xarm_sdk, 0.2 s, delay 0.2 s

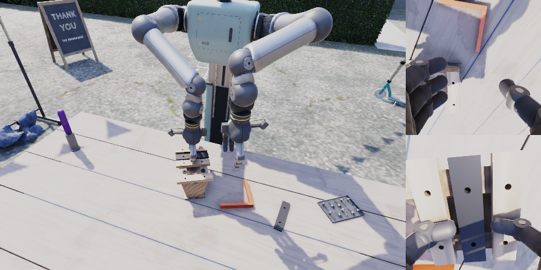R 527 26 125, -1 -2 -100, -90 -44 2, 36, tips 0 -27 129, 23 103 129, 0 26 131, -23 101 131. L 625 217 266, 0 0 -100, 90 44 0, 59, tips 0 39 145, 23 -38 146, 0 -38 146, -23 -38 147. Base. Camera 1225 291 807, -75 -24 -61, -32 95 3
right.set_servo_cartesian([526.7, 26.5, 125.3, 179.0, -0.7, -63.9])
right.set_gripper_position(241)
right.move_thumb(0.0, -27.4, 129.2)
right.move_index(23.0, 102.6, 129.3)
right.move_middle(0.0, 26.0, 131.1)
right.move_ring(-23.0, 101.0, 130.7)
left.set_servo_cartesian([625.0, 216.9, 265.9, 180.0, 0.0, 116.0])
left.set_gripper_position(401)
left.move_thumb(0.0, 39.4, 144.9)
left.move_index(23.0, -37.9, 146.2)
left.move_middle(0.0, -37.7, 146.5)
left.move_ring(-23.0, -38.3, 146.6)
base.move(0.0, 0.0, 0.0)

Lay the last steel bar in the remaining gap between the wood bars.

right.set_servo_cartesian([533.1, 13.6, 156.4, 179.1, -0.7, -63.9])
right.set_gripper_position(298)
right.move_thumb(0.0, -32.4, 129.2)
right.move_index(23.0, 102.3, 129.3)
right.move_middle(0.0, 31.0, 131.1)
right.move_ring(-23.0, 102.5, 129.3)
left.set_servo_cartesian([624.9, 217.0, 265.9, 179.9, -0.1, 116.0])
left.set_gripper_position(402)
left.move_thumb(0.0, 39.8, 145.0)
left.move_index(23.0, -38.3, 146.2)
left.move_middle(0.0, -38.1, 146.5)
left.move_ring(-23.0, -38.5, 146.7)
base.move(-0.1, -0.1, 0.0)
